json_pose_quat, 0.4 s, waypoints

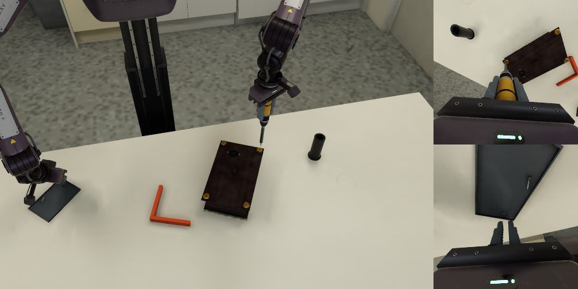R 326 -345 38, -44 16 -88, -35 -94 0, 11. L 386 343 263, 0 0 -100, 45 -89 0, 30. Base. Camera 1161 30 1100, -63 13 -77, 21 98 -1
{"right": {"position": [0.326, -0.345, 0.038], "rotation": [0.042, -0.954, 0.174, 0.240], "gripper": 0.011}, "left": {"position": [0.386, 0.343, 0.263], "rotation": [0.000, 0.972, 0.233, -0.001], "gripper": 0.030}, "base": [0.000, 0.000, 0.000]}

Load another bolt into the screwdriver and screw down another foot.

{"right": {"position": [0.326, -0.346, 0.027], "rotation": [0.042, -0.955, 0.172, 0.238]}, "left": {"position": [0.386, 0.342, 0.253], "rotation": [0.000, 0.972, 0.233, 0.000], "gripper": 0.000}}
